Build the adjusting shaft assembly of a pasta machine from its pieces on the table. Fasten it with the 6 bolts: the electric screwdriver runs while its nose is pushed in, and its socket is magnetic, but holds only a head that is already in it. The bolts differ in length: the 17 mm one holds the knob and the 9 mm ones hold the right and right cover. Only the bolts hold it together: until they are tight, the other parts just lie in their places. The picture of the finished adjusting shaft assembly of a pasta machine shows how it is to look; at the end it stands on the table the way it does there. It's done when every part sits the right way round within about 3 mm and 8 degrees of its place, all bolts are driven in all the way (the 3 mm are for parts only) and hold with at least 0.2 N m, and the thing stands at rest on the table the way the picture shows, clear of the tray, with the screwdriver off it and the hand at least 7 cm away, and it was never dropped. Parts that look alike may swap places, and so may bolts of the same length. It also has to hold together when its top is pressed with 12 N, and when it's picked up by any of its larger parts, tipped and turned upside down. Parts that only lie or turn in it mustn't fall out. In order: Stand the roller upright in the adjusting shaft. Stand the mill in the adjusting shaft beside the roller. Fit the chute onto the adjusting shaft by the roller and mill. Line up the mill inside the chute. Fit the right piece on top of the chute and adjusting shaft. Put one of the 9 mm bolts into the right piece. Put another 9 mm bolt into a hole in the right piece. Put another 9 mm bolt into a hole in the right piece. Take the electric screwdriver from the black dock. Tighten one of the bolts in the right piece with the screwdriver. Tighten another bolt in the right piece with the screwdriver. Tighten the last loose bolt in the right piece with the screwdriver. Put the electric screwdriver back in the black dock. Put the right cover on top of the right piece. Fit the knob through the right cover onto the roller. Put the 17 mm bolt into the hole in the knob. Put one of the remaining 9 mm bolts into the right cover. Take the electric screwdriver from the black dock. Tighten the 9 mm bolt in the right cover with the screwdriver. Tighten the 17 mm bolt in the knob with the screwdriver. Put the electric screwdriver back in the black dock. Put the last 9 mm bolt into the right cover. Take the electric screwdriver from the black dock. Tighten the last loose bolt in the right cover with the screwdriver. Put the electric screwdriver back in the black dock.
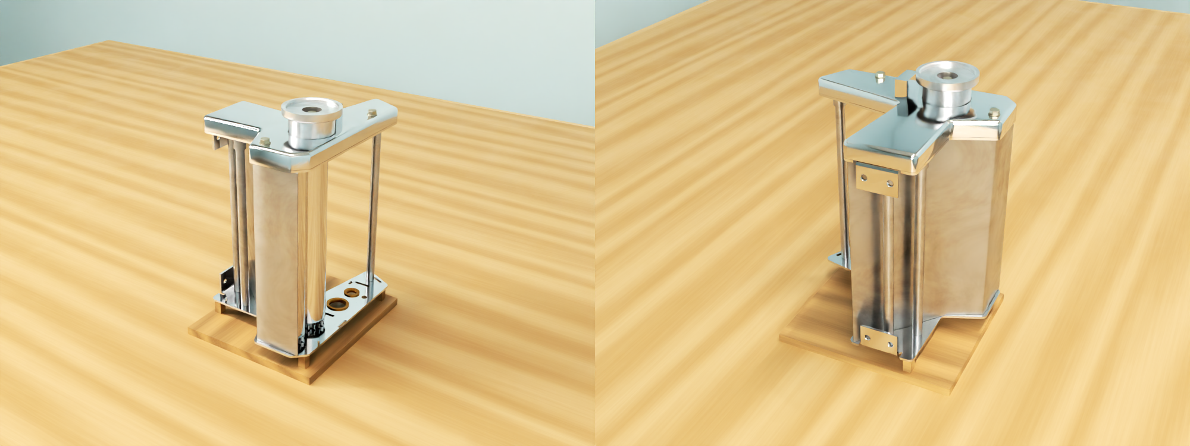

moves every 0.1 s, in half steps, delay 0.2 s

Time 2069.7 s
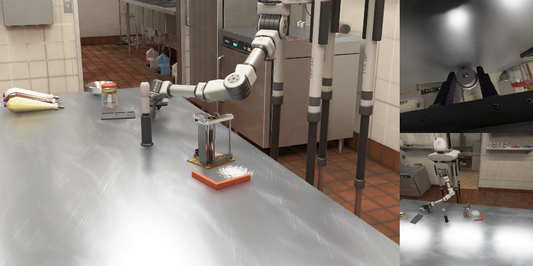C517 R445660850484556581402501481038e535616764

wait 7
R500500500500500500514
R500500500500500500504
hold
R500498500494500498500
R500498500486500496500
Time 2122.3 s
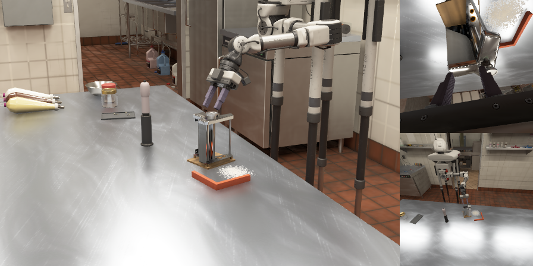C517 R507617691458582461564496423046e616562745

R479520603504512492500
R477520605504512492493
R473520605504512490500
R469520601504514490500
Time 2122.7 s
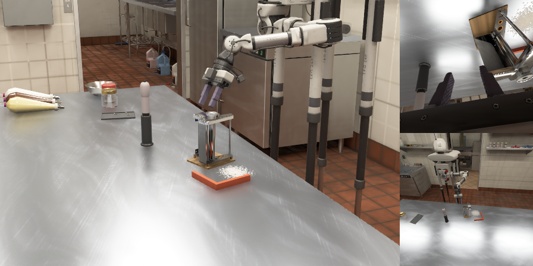C517 R503621713460585466558495418049e616561745

R463520599504514490500
R459520597504514490497
R455520598504516490500
R453522596506516490500
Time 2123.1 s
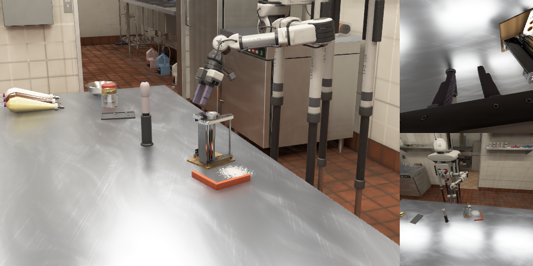C517 R496625735463589472549493413039e608560741

R451522592506516488500
R449522592504516488500
R449520592504516488500
R449518590504516488496
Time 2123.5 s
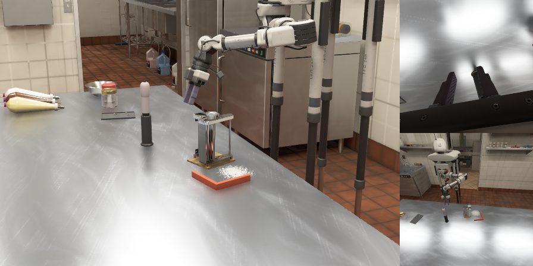C517 R486630755468592479537492408039e591561737

R449520590504516490500
R449524594504516490495
R451522592504516488506
R451520592506516488500
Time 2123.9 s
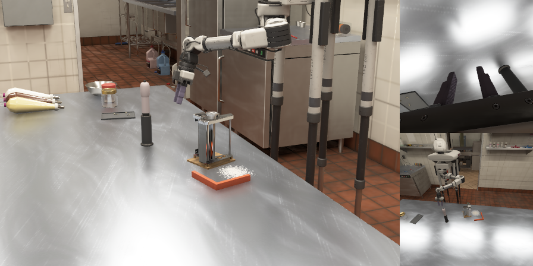C517 R475634775474595485525491404034e568563736

R451518590506514490500
R451518592504514490497
R449518592504516490500
R445520592504516490496
